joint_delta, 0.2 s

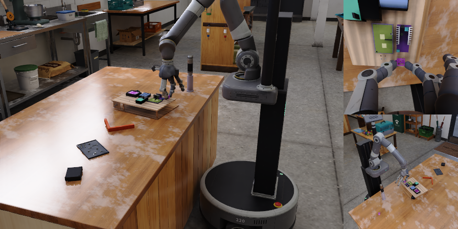R joints -7 17 15 124 -19 46 116, 463 148 91, 0 0 -100, -21 -98 0, 18, tips 0 -22 176, 30 111 167, 0 20 178, -30 111 167. Torso joints 661. Base. Camera -168 1866 751, 31 -87 -39, -94 -33 -2

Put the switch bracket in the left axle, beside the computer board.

R496502498505498490509486t500503499i500500500m500495499r500500500 B500500500
